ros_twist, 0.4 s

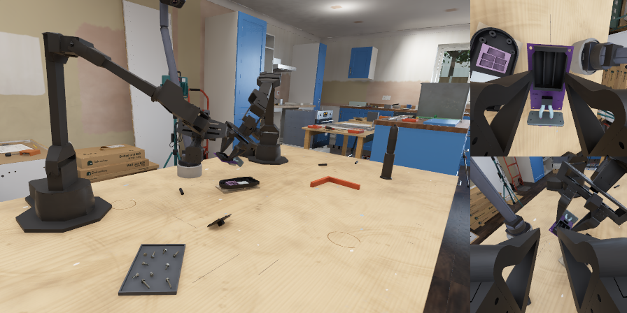R 179 -64 189, -47 78 -42, 86 50 -3, 22. L 166 36 109, -44 -29 -85, -90 5 44, 38. Camera 836 -689 337, -64 74 -23, 75 66 4

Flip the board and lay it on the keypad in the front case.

right_twist: {linear: {x: -0.083, y: -0.029, z: -0.037}, angular: {x: 0.26, y: -1.04, z: 0.88}}
right_gripper: {position: 0.022}
left_twist: {linear: {x: 0.030, y: 0.032, z: -0.048}, angular: {x: 0.40, y: -0.91, z: -0.68}}
left_gripper: {position: 0.033}
